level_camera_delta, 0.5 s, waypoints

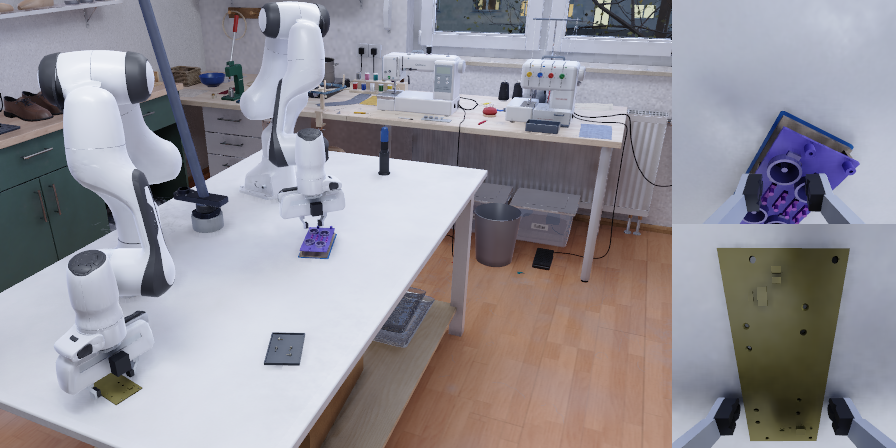R -477 812 1019, 0 100 1, 61 -1 80, 70. L -88 776 1703, 0 100 0, 94 0 34, 34. Camera 1587, -1 42 91, 100 2 0

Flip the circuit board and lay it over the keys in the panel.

R500502500 L500475500500500500500
